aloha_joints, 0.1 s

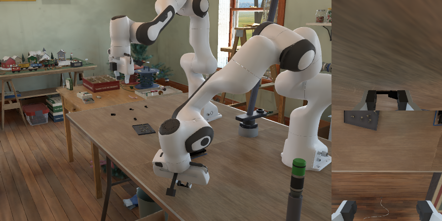R joints 6 -2 5 122 0 60 11, 585 -259 325, 0 0 -100, 0 100 0, 80. L joints -24 43 31 112 -10 49 -135, 597 268 24, -33 -20 -92, 55 -84 -1, 27. Camera 1202 1146 635, -50 -82 -30, -85 52 -2
[-0.415, 0.753, 0.535, 1.951, -0.175, 0.862, -2.365, 0.33, 0.105, -0.032, 0.086, 2.127, 0.003, 1.046, 0.188, 1.00]

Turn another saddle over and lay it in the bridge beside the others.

[-0.425, 0.781, 0.540, 1.929, -0.164, 0.884, -2.389, 0.21, 0.105, -0.032, 0.086, 2.126, 0.003, 1.047, 0.188, 1.00]
